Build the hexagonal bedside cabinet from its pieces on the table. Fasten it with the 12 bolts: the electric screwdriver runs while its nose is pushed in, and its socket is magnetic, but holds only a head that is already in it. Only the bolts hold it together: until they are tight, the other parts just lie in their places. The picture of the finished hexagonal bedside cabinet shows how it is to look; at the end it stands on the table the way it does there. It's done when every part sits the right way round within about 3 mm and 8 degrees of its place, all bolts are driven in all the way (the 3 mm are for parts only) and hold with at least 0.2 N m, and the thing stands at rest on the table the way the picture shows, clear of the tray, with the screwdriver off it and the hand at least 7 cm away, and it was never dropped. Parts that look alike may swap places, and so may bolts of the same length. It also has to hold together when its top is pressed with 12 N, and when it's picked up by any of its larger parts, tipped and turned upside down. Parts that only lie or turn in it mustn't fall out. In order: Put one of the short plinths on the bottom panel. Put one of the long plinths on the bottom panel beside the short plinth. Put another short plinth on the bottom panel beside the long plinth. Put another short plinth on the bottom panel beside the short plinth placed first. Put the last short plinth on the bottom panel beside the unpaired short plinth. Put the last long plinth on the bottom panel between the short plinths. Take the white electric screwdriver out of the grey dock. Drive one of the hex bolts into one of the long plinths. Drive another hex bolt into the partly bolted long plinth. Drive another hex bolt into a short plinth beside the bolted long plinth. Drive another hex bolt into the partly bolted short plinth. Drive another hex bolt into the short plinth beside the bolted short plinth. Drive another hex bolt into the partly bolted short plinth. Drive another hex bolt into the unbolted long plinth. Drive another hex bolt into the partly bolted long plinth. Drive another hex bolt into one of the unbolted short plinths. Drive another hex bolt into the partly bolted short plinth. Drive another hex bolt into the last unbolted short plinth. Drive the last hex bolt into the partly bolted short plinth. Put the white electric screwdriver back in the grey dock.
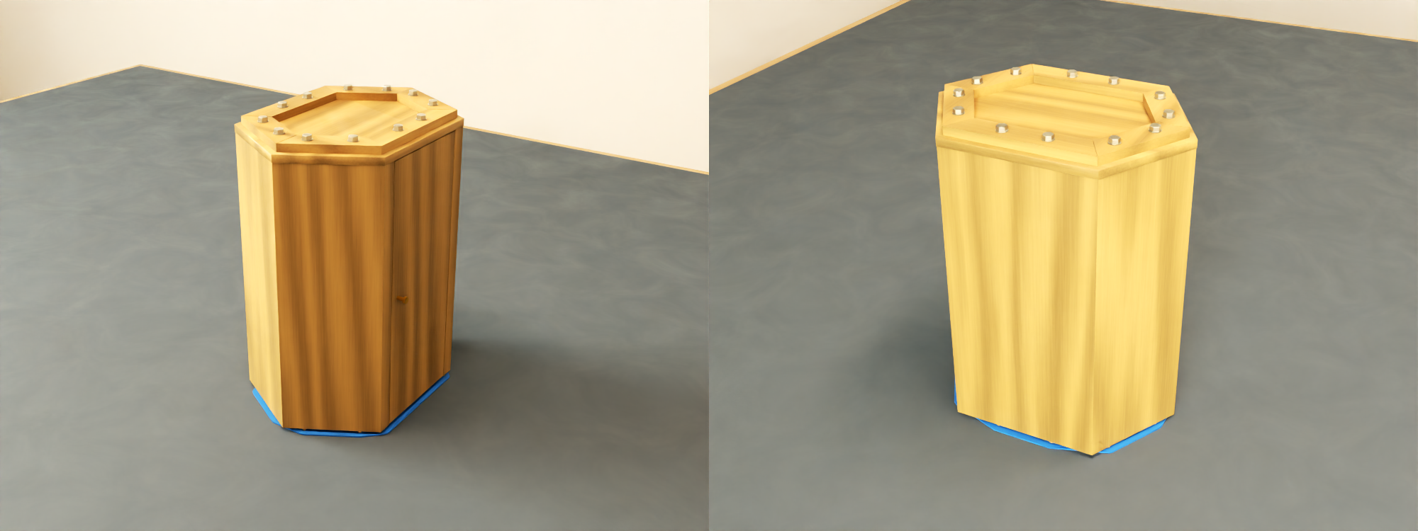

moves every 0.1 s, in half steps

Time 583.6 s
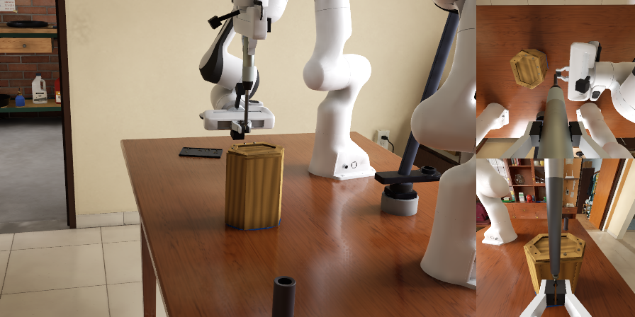C517 R507603649525515404403499475002e551498739 L508551649499600500475500597031e614500593

R500492502500500500500
R502492500
R500494500
R500492500
R500492498496500498500
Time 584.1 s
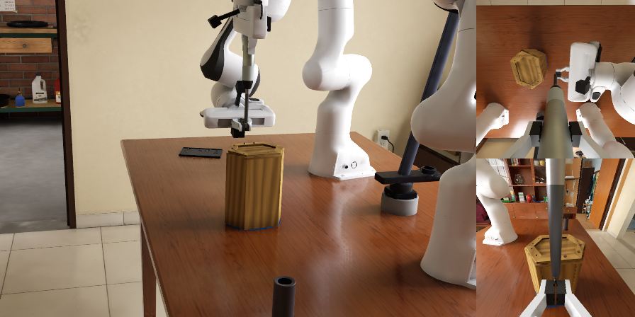C517 R508601649525516404403500475002e555496735 L508550649499600500475500597031e614500593

R500490498494500499500
R498490498492500499500
R500490498492500499500
R500492500
R500494498496500498500
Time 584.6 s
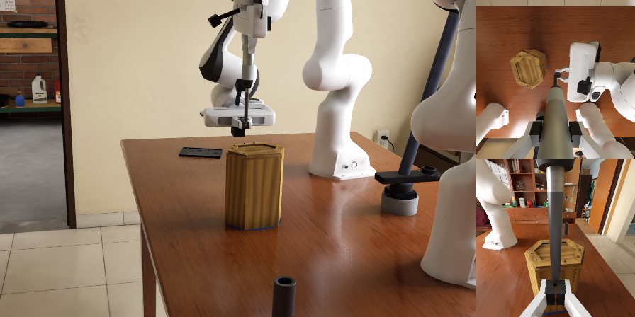C517 R508600649525510404403499475002e552497738 L508550649499600500475499597031e614500592

R500500498
R498506500
hold
R498502500
hold
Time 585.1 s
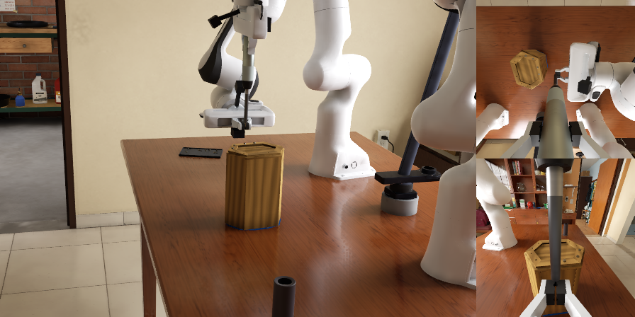C517 R507600649525509404403499475002e550498741 L508551649499600500475500597031e614500592

R500500500
hold
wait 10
R500500500500500500507
hold
hold
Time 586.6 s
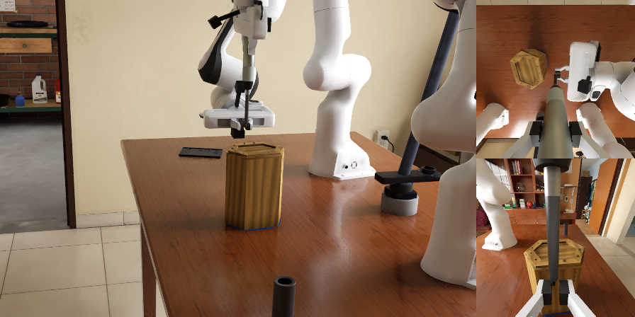C517 R507600649525509404403499475008e549498741 L508551649499600500475500597031e614500593

hold
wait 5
R499498506
R496498517
R491500535501498508500 L499500492
R485504554502498518500 L498502482
